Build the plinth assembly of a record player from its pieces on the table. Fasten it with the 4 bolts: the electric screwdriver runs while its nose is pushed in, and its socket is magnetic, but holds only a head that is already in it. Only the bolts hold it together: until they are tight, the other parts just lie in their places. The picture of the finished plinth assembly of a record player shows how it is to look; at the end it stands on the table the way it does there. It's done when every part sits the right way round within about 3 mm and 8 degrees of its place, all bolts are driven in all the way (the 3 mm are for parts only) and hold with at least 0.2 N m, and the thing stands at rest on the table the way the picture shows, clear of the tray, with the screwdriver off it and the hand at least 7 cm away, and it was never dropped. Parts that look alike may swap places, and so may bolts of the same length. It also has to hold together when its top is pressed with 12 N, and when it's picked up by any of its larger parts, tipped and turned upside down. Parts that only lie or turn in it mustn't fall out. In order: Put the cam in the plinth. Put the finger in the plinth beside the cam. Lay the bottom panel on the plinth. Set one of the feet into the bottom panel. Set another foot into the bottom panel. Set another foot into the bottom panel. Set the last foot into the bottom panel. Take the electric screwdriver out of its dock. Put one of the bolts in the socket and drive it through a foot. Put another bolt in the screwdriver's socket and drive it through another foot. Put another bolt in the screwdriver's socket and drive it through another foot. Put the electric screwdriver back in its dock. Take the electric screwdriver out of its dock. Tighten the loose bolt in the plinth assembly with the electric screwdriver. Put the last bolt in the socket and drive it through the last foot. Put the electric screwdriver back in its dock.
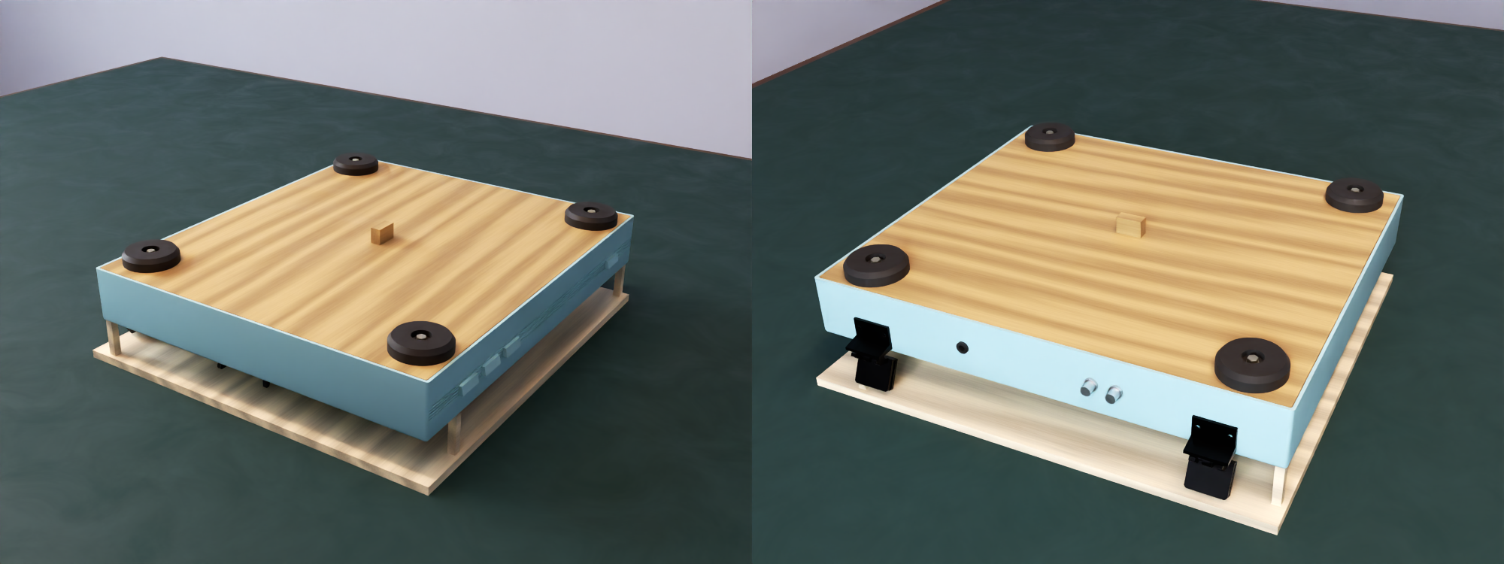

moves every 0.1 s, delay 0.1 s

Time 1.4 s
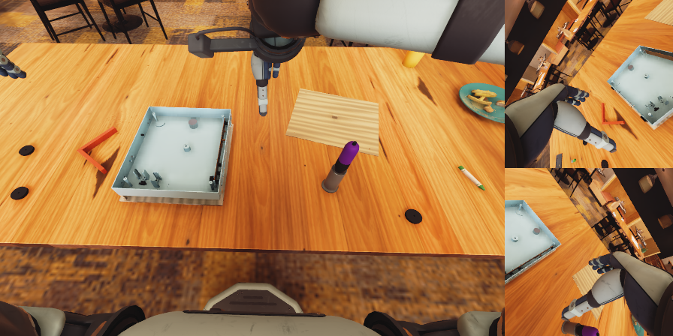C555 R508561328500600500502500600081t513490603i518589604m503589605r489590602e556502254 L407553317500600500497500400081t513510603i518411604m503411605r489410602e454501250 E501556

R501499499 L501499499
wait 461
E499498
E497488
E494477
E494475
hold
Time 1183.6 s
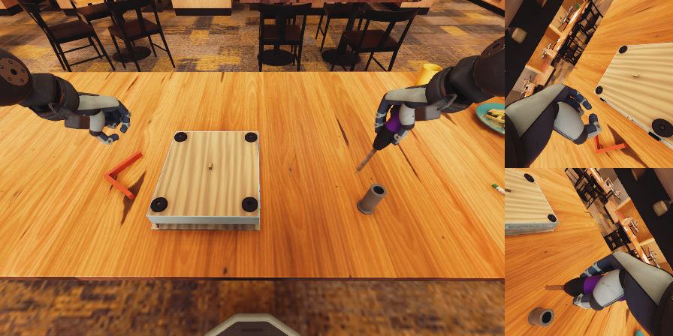C550 R570575333500600500474500597024t506511604i517548606m504547606r489540602e611532253 L436577332500600500474500403004t514472590i515448592m506463562r492466555e452504251 E500550

hold
Rt503524495
hold
hold
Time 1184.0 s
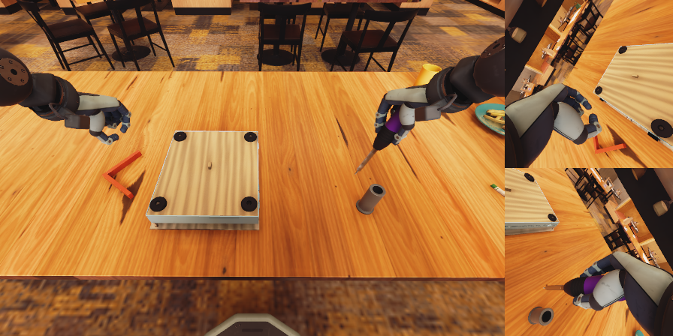C550 R570575333500600500474500597024t506511604i517548606m504547606r489540602e613532253 L436578332501600500474500403004t514472590i515448592m506463562r492466555e454503250 E500550

Rt504524496
hold
hold
hold
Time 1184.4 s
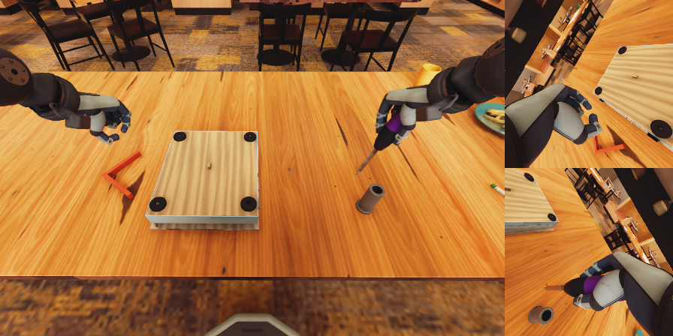C550 R570575333500600500474500597024t506511604i517548606m504547606r489540602e613532253 L436577332500600500474500403004t514472590i515448592m506463562r492466555e454503250 E500550

hold
hold
hold
hold
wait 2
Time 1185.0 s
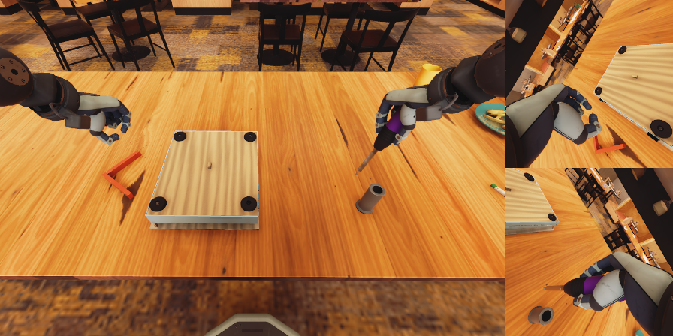C550 R570575333500600500474500597024t506511604i517548606m504547606r489540602e613532253 L436577332500600500474500403004t514472590i515448592m506463562r492466555e454503250 E500550

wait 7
Rt505524496
hold
hold
hold
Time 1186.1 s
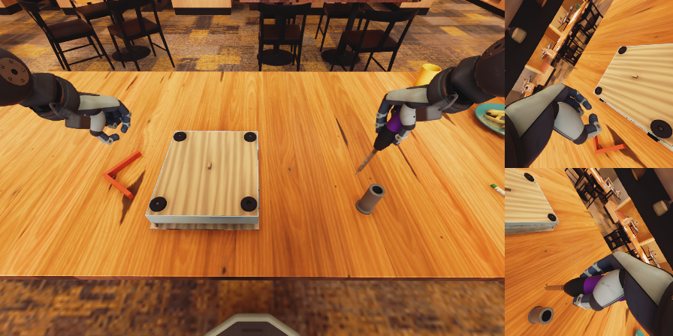C550 R570575333500600500474500597024t506511604i517548606m504547606r489540602e613532253 L436577332500600500474500403004t514472590i515448592m506463562r492466555e454503250 E500550

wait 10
Rt504525495
hold
hold
hold
hold
hold
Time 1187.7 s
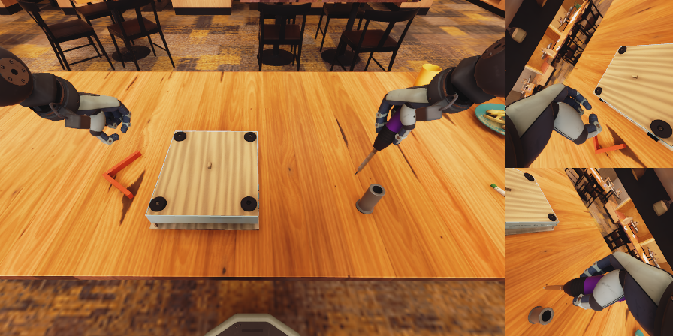C550 R570575333500600500474500597024t506511604i517548606m504547606r489540602e613532253 L436577332500600500474500403004t514472590i515448592m506463562r492466555e454503250 E500550

R495499498
R488500496500499499500e498501507
R476502495501497498500
R465503494501496497500
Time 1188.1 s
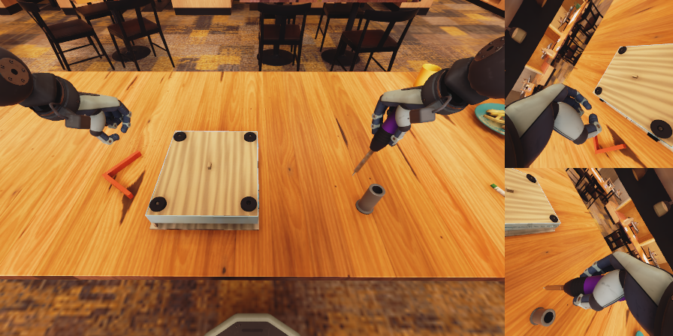C550 R567575332501600500473500596024t506511604i517548606m504547606r489540602e612532254 L436577332500600500474500403004t514472590i515448592m506463562r492466555e454503250 E500550

R456503491501496497500
R451503489502495497500t503524496e479485515
R449504488502495497500
R450505488501495496500
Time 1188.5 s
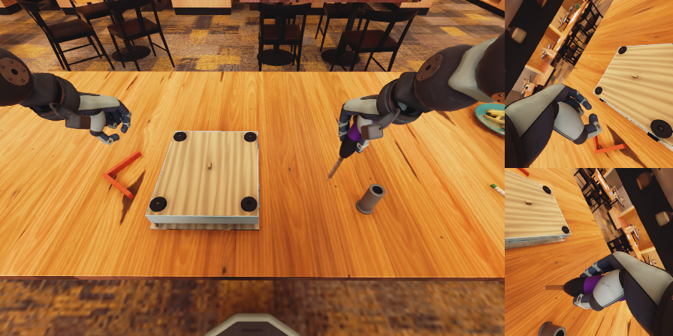C550 R549577329505600503466499594024t506511604i517548606m504547606r489540602e606527258 L436577332500600500474500403004t514472590i515448592m506463562r492466555e454504250 E500550

R450504489501495496500
R450505489501495497500
R451505489502495497500
R452505490502495497500e461489515
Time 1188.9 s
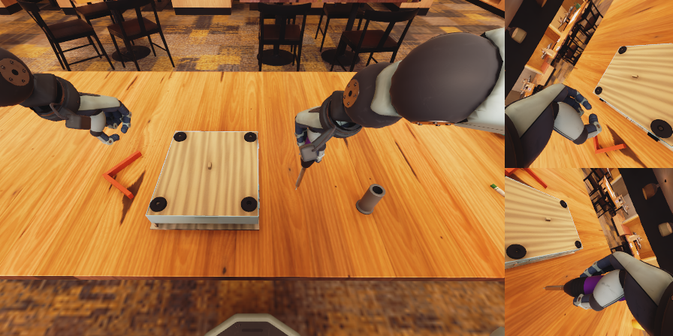C550 R528580324511599505460500592024t506511604i517548606m504547606r489540602e592519265 L436578332500600500474500403004t514472590i515448592m506463562r492466555e454503250 E500550

R453505490501495496500
R454505490501495496500
R458505490502495497500t504524496
R466505492501496498500
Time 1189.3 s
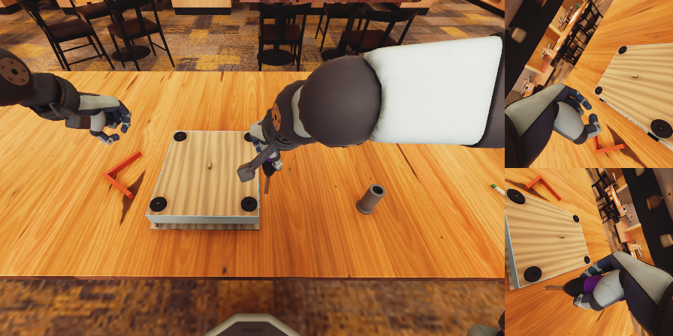C550 R508583321516598508453500588024t506511604i517548606m504547606r489540602e574514269 L436577332500600500474500403004t514472590i515448592m506463562r492466555e455503250 E500550

R477507495501497499500
R489510496
R497509498
R501504499500500500500
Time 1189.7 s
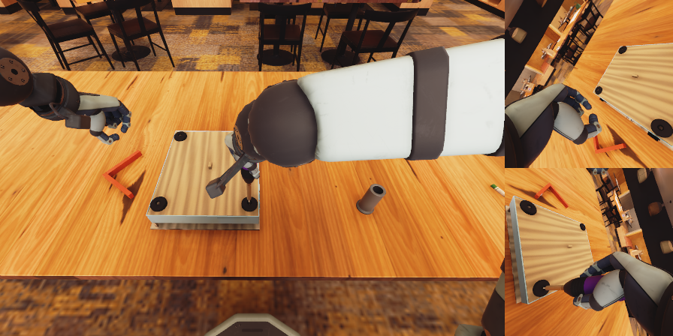C550 R500587319517598510450500587024t506511604i517548606m504547606r489540602e564513272 L436577332501600500474500403004t514472590i515448592m506463562r492466555e455503250 E500550

hold
hold
hold
hold
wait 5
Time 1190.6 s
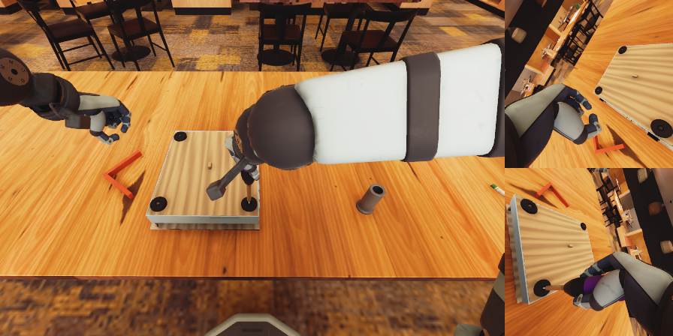C550 R500587319517598510450500587024t506511604i517548606m504547606r489540602e563513272 L436577332501600500474500403004t514472590i515448592m506463562r492466555e454503250 E500550

hold
Rt505524496
hold
hold
hold
